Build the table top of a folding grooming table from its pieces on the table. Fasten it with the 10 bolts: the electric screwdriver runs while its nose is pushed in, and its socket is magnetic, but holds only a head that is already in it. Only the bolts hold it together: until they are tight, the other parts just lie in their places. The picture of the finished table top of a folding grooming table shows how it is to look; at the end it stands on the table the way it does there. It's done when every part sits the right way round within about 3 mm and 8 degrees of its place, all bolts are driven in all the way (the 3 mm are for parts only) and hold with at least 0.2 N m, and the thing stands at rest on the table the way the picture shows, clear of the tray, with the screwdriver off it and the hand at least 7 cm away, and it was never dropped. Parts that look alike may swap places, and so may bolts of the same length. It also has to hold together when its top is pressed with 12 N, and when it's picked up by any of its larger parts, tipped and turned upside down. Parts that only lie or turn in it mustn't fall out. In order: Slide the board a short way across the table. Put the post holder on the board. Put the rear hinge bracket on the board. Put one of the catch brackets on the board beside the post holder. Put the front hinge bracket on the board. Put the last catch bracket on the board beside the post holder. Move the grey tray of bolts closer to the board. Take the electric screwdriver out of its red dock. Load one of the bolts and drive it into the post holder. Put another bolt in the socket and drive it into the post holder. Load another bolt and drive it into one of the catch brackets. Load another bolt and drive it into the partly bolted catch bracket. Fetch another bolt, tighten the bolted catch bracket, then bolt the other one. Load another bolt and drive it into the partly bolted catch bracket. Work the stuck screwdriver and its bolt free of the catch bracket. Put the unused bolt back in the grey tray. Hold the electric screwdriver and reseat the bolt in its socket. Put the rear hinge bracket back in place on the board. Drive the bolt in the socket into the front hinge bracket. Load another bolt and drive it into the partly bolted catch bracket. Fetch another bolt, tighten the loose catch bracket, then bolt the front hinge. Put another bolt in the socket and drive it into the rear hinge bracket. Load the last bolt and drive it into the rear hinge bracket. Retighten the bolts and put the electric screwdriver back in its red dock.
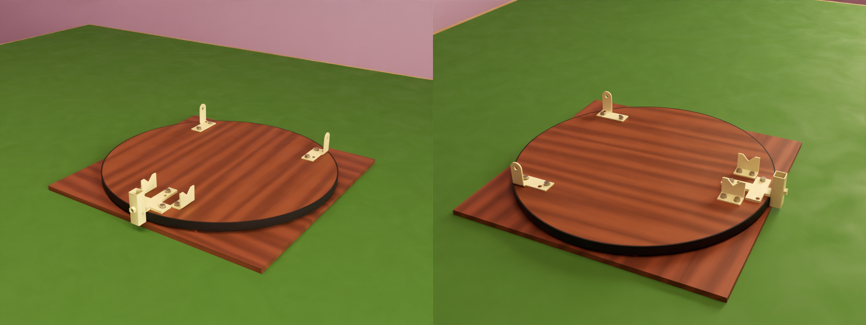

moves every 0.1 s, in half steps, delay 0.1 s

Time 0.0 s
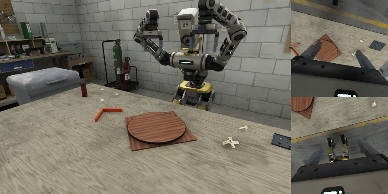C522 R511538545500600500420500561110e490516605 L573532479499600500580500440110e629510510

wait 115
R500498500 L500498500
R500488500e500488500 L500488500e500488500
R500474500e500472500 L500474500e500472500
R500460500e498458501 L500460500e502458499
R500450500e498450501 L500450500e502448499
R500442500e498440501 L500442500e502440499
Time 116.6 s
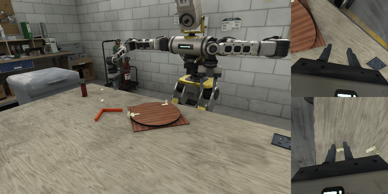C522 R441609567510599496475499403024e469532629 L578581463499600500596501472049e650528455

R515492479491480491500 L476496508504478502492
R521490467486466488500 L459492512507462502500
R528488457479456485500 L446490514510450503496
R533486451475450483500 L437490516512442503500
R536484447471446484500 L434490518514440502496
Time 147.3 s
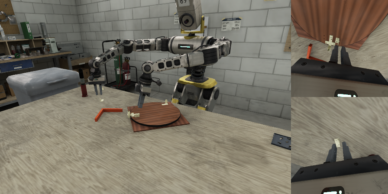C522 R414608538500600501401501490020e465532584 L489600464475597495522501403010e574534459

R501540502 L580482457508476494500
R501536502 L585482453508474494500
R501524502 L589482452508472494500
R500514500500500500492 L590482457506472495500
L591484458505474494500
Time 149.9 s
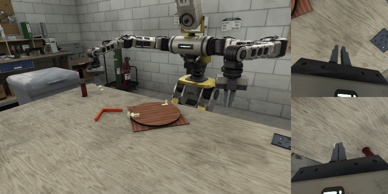C522 R415591538501600500400501490000e465523588 L583581416499600500595500468010e645527453

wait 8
L502500499 B500500503
R502500486500498500500 L512500499500498500500 B500500515
R508500460500494500500 L534500500500492500500 B500500532
R519498431500488500500 L563500501500488500500 B500500549
R525498422501486502500 L572502504500486500500 B500500559
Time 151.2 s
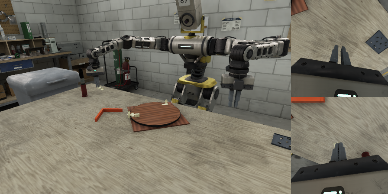C522 R417591527501600499401501484000e465524579 L593581416500600500597500474010e653528457

R523500436501488502500 L560500508500490500500 B500500561
R514500465 L532500506500494500500 B500500555
R498500501500500500500 L498498501500500500500 B500500543
R479500535497506500500 L467498492500506500500 B500500525
R463500562497512500500 L440500482500512500500
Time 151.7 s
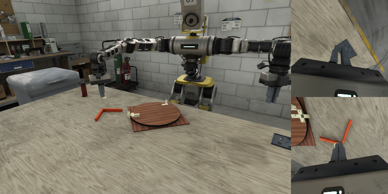C522 R435591482501600501410501457000e471527544 L635581423499600499600501502010e682529479

R460502571500514500500 L430500479500514500500
R470500557500510500500 L444500484500510500500
R486500532500506500500 L471500491500506500500
R494498512 L490500497
hold
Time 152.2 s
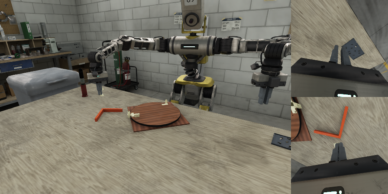C522 R429591494500600500406500465000e464523556 L623581420499600500600501494010e674528472

R498500501
L498500501
R500500503 L497500500
hold
R500500500 L500500500
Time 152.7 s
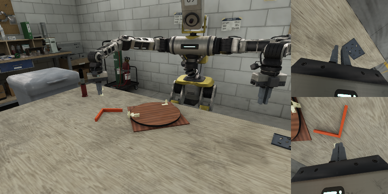C522 R428591495500600500406500465000e464523557 L623581420499600500600501494010e674528472

R509500496500496500500
R523502491500492500500
R544502485500484500500
R565504480500476500500
R583504474500470500500
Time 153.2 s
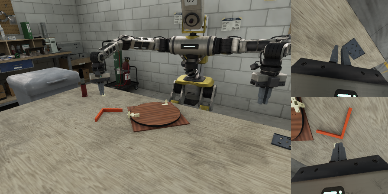C522 R433591493501600500409500459000e464522557 L623581420499600500600501494010e674528472

R593506472500468500500
R596506469499466498500
R596506469500464497500
R596506469500464500500
R598506468500464500500
